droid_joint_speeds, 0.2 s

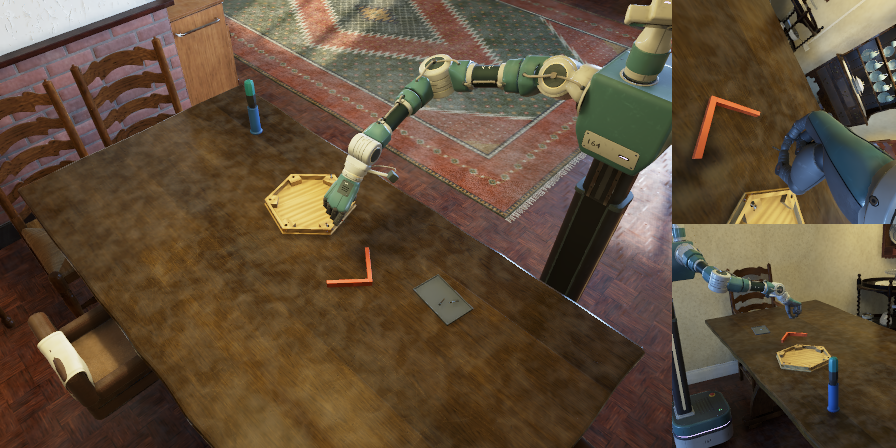R joints 30 71 -45 83 72 -37 -18, 552 -469 911, 8 -24 -97, 93 36 -1, 0, tips 18 41 106, 19 53 107, 7 45 63, -10 43 56, -22 42 51. Torso joints 791. Base. Camera 1261 322 2011, -46 -52 -72, -73 68 -2

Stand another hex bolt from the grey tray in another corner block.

[-0.07, 0.07, 0.01, 0.12, -0.72, 0.00, 0.81, 1.00, 0.000, 0.000, 0.000, 0.000, 0.000, 0.000, 0.000, 0.000, 0.000, 0.000, 0.000, 0.000, 0.000, 0.000, 0.000, 0.000, 0.000, 0.000, 0.00]
